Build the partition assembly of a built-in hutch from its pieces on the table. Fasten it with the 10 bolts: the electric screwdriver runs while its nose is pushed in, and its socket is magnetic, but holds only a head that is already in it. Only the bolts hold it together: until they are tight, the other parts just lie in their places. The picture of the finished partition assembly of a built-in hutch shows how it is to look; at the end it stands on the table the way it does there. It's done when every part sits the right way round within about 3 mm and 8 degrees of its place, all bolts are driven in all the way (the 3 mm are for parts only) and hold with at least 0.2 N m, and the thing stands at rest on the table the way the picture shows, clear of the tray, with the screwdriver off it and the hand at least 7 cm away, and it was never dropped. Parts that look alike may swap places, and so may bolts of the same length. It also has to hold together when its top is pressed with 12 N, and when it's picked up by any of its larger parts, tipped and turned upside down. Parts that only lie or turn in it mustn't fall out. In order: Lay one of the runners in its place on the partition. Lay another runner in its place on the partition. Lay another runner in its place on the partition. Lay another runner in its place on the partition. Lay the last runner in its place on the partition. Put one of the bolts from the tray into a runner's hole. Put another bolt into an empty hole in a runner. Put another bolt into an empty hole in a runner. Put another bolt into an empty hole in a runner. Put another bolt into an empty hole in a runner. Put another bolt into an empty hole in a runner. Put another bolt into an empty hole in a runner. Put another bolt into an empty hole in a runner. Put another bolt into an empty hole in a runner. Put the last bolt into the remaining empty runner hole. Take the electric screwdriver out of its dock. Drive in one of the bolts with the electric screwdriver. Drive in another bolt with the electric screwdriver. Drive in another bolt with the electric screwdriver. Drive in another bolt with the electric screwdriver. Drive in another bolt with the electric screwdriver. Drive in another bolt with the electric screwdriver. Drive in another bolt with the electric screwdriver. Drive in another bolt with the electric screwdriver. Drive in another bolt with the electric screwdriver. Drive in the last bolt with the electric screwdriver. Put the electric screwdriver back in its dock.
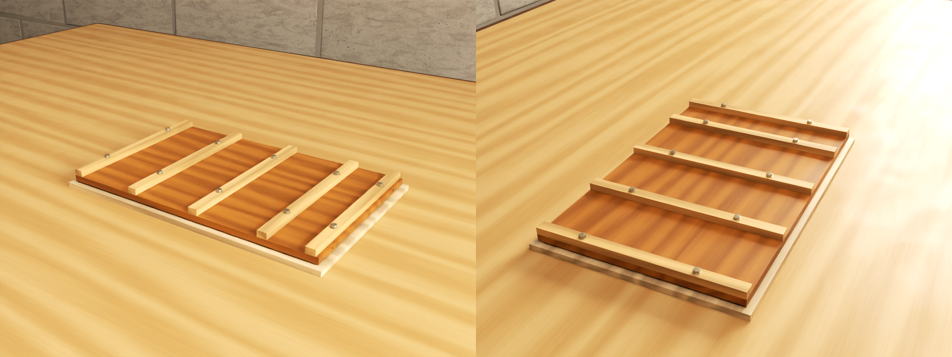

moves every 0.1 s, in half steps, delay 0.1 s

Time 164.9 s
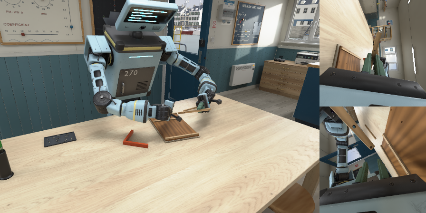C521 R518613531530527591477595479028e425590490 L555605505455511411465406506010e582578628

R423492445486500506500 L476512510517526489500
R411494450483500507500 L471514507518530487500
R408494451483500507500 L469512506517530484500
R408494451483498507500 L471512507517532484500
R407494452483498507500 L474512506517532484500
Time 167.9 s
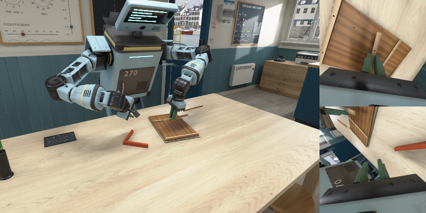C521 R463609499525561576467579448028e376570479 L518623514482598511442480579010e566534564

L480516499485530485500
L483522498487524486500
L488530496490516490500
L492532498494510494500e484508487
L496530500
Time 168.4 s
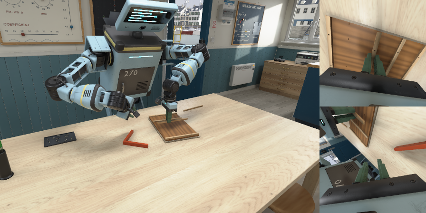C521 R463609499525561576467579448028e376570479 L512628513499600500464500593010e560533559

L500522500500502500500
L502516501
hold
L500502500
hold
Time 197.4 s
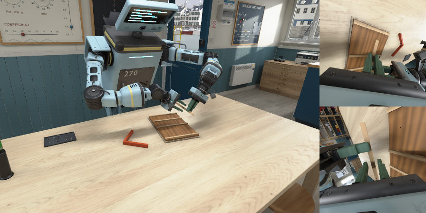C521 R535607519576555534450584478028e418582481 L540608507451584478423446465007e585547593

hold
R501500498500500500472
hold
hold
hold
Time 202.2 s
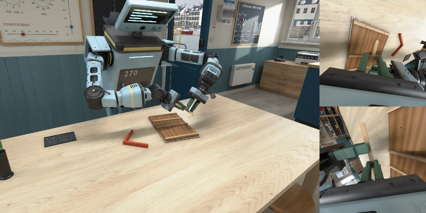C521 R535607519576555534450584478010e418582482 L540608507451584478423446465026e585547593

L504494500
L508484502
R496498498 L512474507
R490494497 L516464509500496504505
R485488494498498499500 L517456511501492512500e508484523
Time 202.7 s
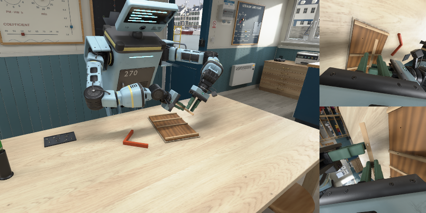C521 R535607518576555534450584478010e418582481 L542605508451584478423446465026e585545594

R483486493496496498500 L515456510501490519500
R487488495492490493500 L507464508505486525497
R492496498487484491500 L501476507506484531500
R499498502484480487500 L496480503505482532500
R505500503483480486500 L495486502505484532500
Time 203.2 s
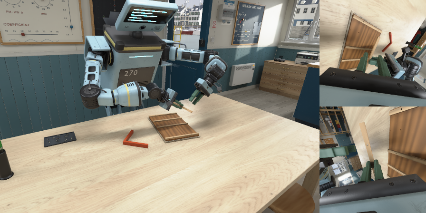C521 R532605517576554536454584471010e414579480 L544595510441576474437436457028e587545601

R507502504482480483500 L493486501507486533500
R508502507482478483500 L492484502507486533500
R506504506482480483500 L492484502508486532500
R506502506482480483500 L494484503510488533500
R506504506482480483500 L494484503509488534500
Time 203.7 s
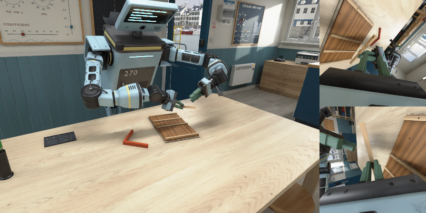C521 R533605518576549543477582448010e415580480 L542590511423555467469423444028e588551605

R507504504482480483500 L494484503511490535500
R507502504481482481500 L492484502511492535500
R507502504483482482500 L488484501512492533500
R504502505485486485500 L487488500511494531500
R503502504490490490500 L481490497508496527500
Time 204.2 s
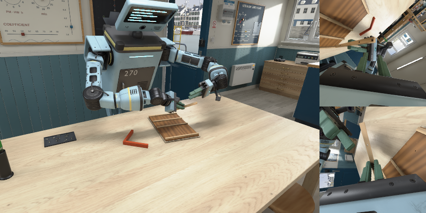C521 R535606520575544549501573432010e417582482 L540586511412531464500424435028e587557608

R501502503495494493500 L474494493506498519500
R500502500497496496500 L473496490503498511500
L473502490502498505500
L480504491
L488504493
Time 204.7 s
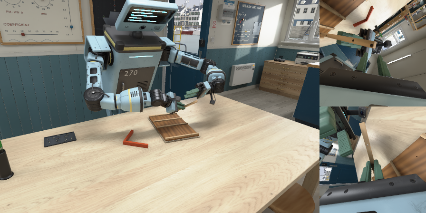C521 R536606520575542551509569429010e417584483 L535585510409519463513429431028e586561606

L495504497
hold
L500500500
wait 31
R500498500 L502500501
R496498498 L505500503
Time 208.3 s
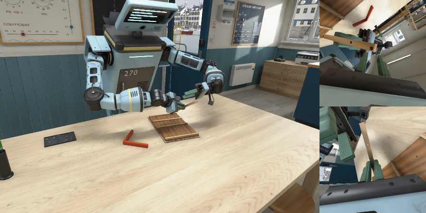C521 R536606520575542551509569429010e417584483 L532585509409519463513429431028e586562605

R492496493500502500500 L514498508
R488494489499504502500 L527496512
R485494485498508504500 L544496524501500498500e509482521
R489498483496516507500 L561496539503500495500
R493504483495522509500 L574498551503500490500
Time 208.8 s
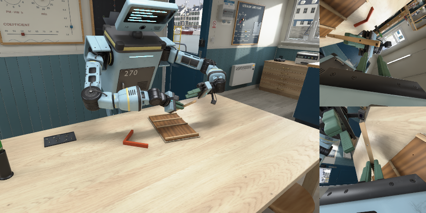C521 R533605518576544548506569428010e415582482 L538585512409520463513429431028e587560608

R497506485493528512500 L580506562504502488500
R499510486492534514500 L582508567507502488500
R501510485494536515500 L580508570507500488500
R501510485497536514500 L577508569505500487500
R500512484497536514500e516522513 L578510567506500485500
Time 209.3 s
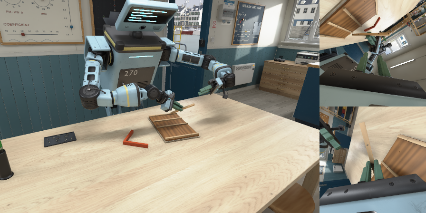C521 R532607514580554526481564426010e413581481 L557585527411529464506431428028e590555622

R501512482499536515500 L576510566506502485500
R501510482499536515500 L578510567505502487500
R500508484500534516500 L579510565505500487500e500482525
R499510486500534516500 L577512564505500487500
R497512485500534516500 L577510564506500485500
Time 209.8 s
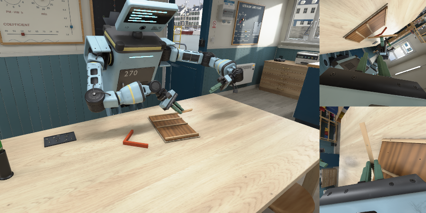C521 R532610509576565498449558437010e419586485 L579588546416542466498434425028e590550632

R496512486502536517500 L574512565508500486500
R496510486505536516500 L570508560507500488500
R495512488506534514500 L561508551504502488500
R495512488506534514500e536500513 L545504538502502492500
R495510488506534514500 L525502520502500496500
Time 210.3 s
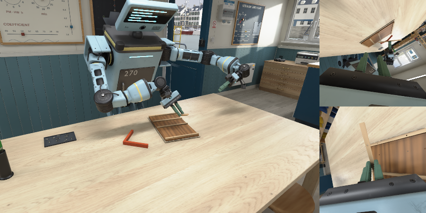C521 R531613505559577476421549463010e428588489 L601591564423555468489439421028e589548636

R494510490506534514500 L511502508502500496500
R494510490509534514500e535486507 L504500502
R494510490509536512500e534468496
R494510490509534512500e533460490
R493510492512534511500e530460491
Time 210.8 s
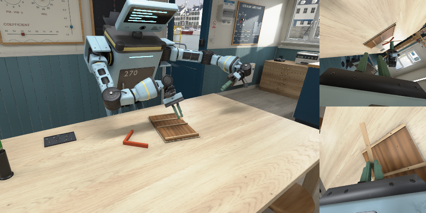C521 R529616502539585465408540495010e438585491 L604591567424557469487440421028e590548636

R493510492512534511500e530460491
R496510491513534509500e529468497
R495510493513534509500
R497508494514534508500
R497508496514534508500
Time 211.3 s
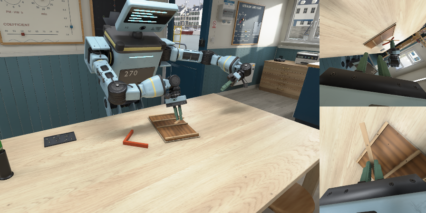C521 R527619500519592466409529529010e445577491 L604591567424557469487440421028e590548636

R496508495515534506500
R497508494514534503500
R497510494514534503500
R497508496516534504500
R497508496515534501500
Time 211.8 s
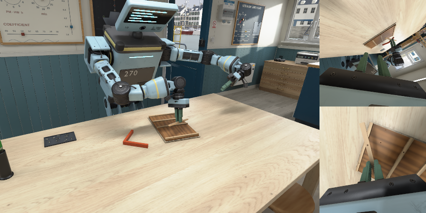C521 R527621498506597474421520558010e450579495 L604591567424557469487440421028e590548636

R498508495515536501500
R498508495516534500500
R500508496514534499500
R500514496514534499500
R501518498514532496500
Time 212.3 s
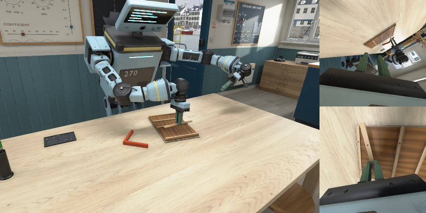C521 R526623497498599489444508582010e451581497 L604591567424557469487440421028e590548636

R501524498512526495500
R500530496508518498500
R500532496505512498500
R500528500
R500522500
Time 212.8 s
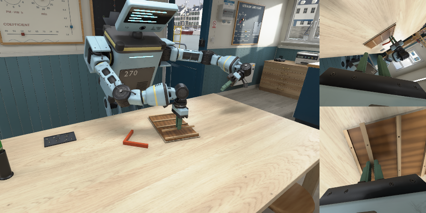C521 R526629496499600500466500594010e450584499 L604591567424557469487440421028e590548636

R500512500
R502504501
hold
hold
R500500500
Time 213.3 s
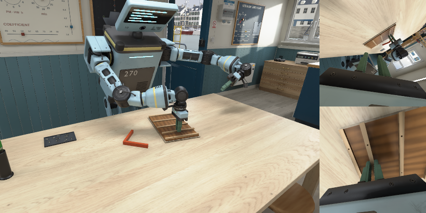C521 R526633496500600500467500594010e450586500 L604591567424557469487440421028e590548636

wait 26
R500502500
R500504500
R500506500
R500506500
R500506500
R500506500
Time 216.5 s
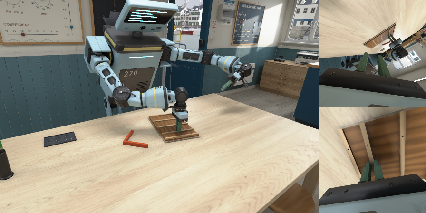C521 R526635496500600500467500594010e450586500 L604591567424557469487440421028e590548636

hold
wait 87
R502502501500500500514
hold
R500502500
hold
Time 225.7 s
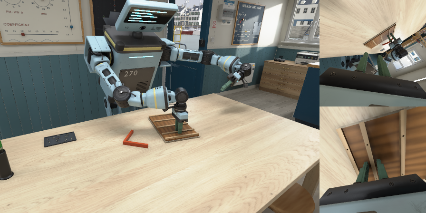C521 R526635497499600500467500594024e450586500 L604591567424557469487440421028e590548636

R500494500
R500484500
R500464500
R498440499
R501434498
R501452498
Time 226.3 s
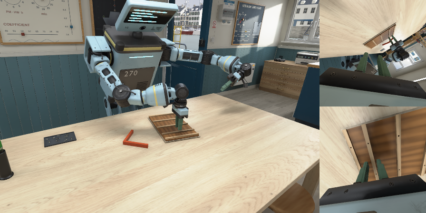C521 R526627497500600500467500594024e450584499 L604591567424557469487440421028e590548636

R500472500
hold
R500498500
hold
hold
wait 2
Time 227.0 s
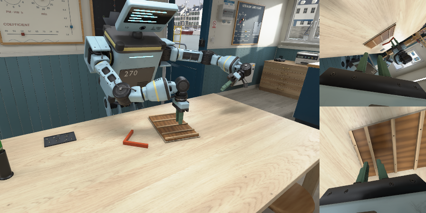C521 R526620496500600500467500594024e451581497 L604591567424557469487440421028e590548636

B501505500
B504513500
B508521500
B510526500
B510529500
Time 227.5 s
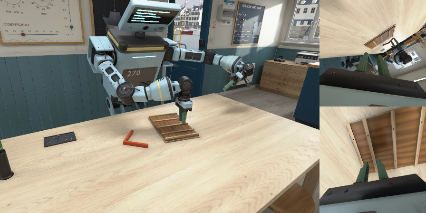C521 R533620498500600500467500594024e456581499 L611591569424558469487440421028e595548637

B509528500
B508523500
B506516500
B503508500
hold
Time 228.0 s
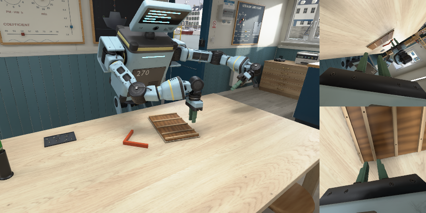C521 R545620502499600500467500594024e470581502 L624591573424557469488440421028e608548641

hold
hold
hold
hold
hold
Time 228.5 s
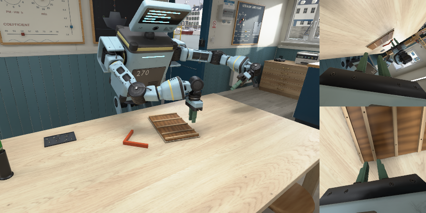C521 R545620502500600500467500594024e470581502 L623591572424557469487440421028e609548641

hold
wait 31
R500500500500500500540
R497500496500500500540
R492500493500498500540
R475502480498494499540
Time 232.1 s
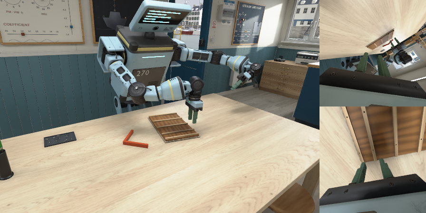C521 R545620501500600500467500594046e470581502 L624591572424557469487440421028e609548641

R455502462498488499539
R435504451498482499500
R420506446496480500500
R413506442496478500500
R411502441496476500500
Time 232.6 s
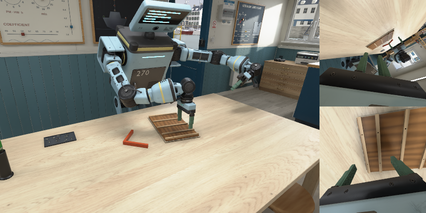C521 R534621493501600498457502590100e456583494 L624591572424557469487440421028e609548641

R414504445496476500500
R414506449496478500500
R414506454495478502500
R412506457495476502500
R410506461496476500500
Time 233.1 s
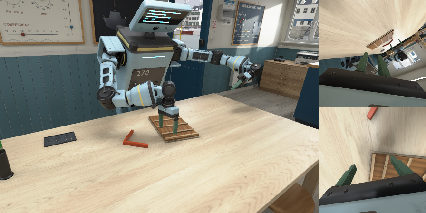C521 R508622476502600493437507577100e431583486 L623591572424557469487440421028e609548641

R411506463496478500500
R409508467495478502500
R408508469495478502500
R408506473496478503500
R409504478496476503500
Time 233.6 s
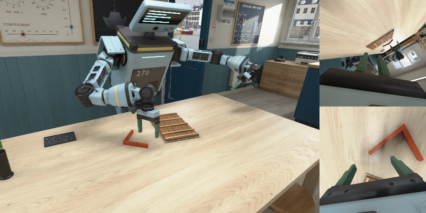C521 R483624466503599489421510561100e405579486 L624591572424557469487440421028e609548641

R409504483495476502500
R409506487495478502500
R407506491495478502500
R406504493494478503500
R407504495494478503500
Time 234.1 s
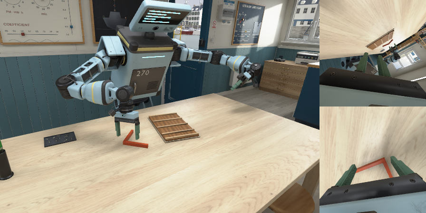C521 R460625462504599485410511543100e381570492 L623591572424557469487440421028e609548641

R408504498495478502500
R405504503495478502500
R404504510495476504500
R405504512495476504500
R406504515494478503500
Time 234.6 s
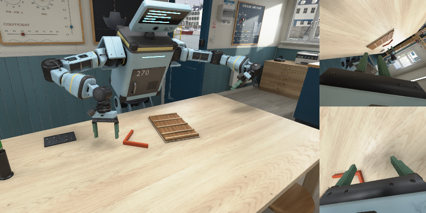C521 R434626461506598481403510522100e360551503 L623591572424557469487440421028e609548641

R405504517494478503500
R404504519495478504500e475416546
R404504523495478504500
R404502526494478503500
R403504532494478503500
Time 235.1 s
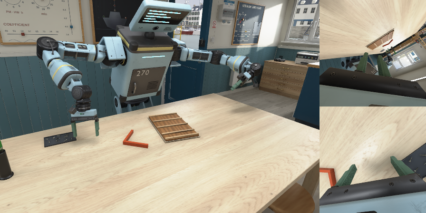C521 R408628466507597477400507500100e352526515 L624591573424557469487440421028e609548641

R405504537494478503500
R406504540494478506500
R406504540494478506500
R414504538494480503500
R429502535495484504500
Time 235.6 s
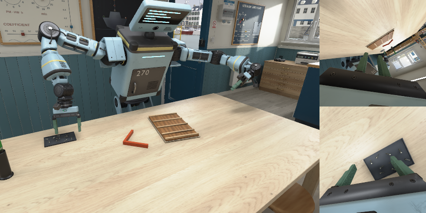C521 R381629475508596473402502478100e352509525 L623591573424557469487440421028e609548641

R453502525498490504500
R475504514499496502500
R488502505
R497500501500500500500
hold
